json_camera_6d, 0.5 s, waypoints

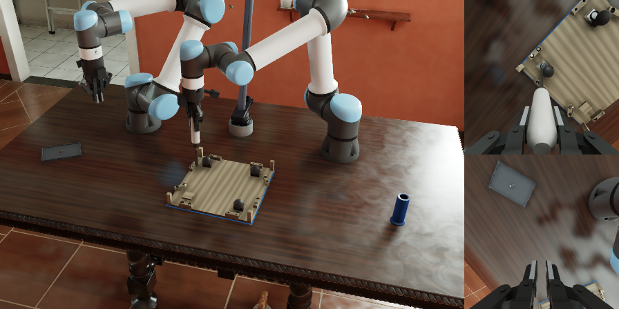R -481 -212 1734, -1 83 56, 70 -39 59, 11. L -134 -111 1720, 0 83 55, 45 50 -74, 29. Camera 1075, 1 -83 -56
{"right": {"position": [-0.481, -0.212, 1.734], "rotation": [-0.713, -0.394, 0.580, 0.701, -0.394, 0.594], "gripper": 0.011}, "left": {"position": [-0.134, -0.111, 1.720], "rotation": [0.892, -0.247, 0.378, 0.451, 0.495, -0.742], "gripper": 0.029}}

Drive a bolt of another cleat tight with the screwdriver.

{"right": {"position": [-0.481, -0.213, 1.734], "rotation": [-0.714, -0.393, 0.580, 0.701, -0.398, 0.592], "gripper": 0.011}, "left": {"position": [-0.132, -0.117, 1.717], "rotation": [0.892, -0.247, 0.378, 0.451, 0.495, -0.742], "gripper": 0.020}}
